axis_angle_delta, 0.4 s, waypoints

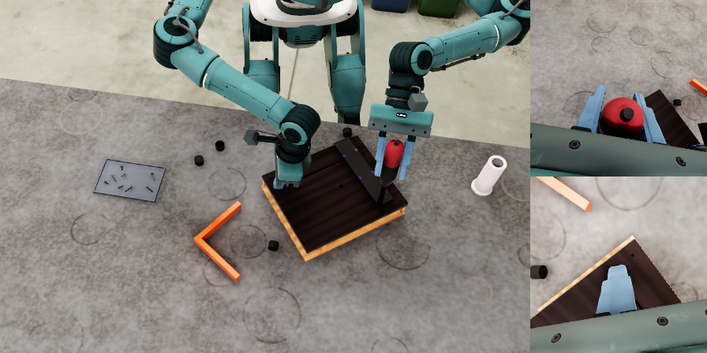R 530 -143 821, -1 -17 -99, -100 6 0, 0. L 627 52 987, 72 -21 -66, -32 -95 -5, 33. Base. Camera 1154 -239 1830, -54 6 -84, 10 100 0

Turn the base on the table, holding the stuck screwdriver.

right position: 0.1 -0.1 -0.6; rotation: -0.78 0.58 -0.24 0.5; gripper: 0.0
left position: -0.1 0.2 0.0; rotation: 0.70 -0.70 0.16 1.6; gripper: 1.0
base: 0.0 0.0 0.0
